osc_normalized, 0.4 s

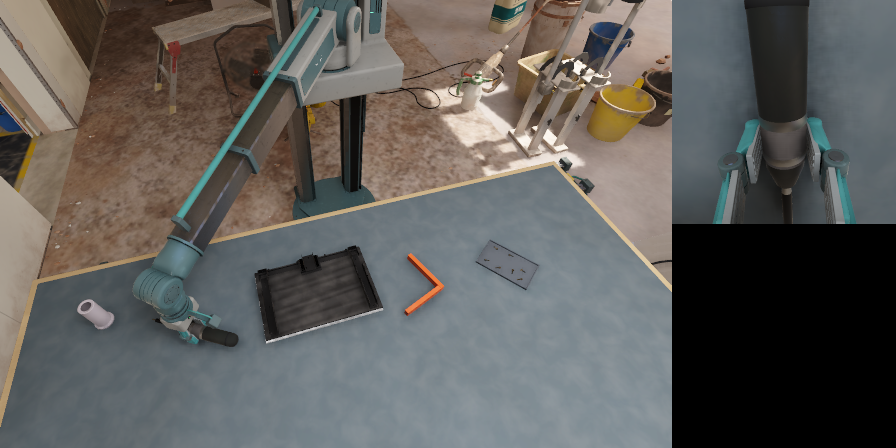R 736 -551 18, 0 1 -100, 86 -50 0, 34. Base. Camera 1177 -277 909, -59 14 -79, 27 96 -3

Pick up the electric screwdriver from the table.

[0.001, -0.001, 0.091, 0.000, 0.000, 0.000, 1.00, 0.000, 0.000, 0.000]
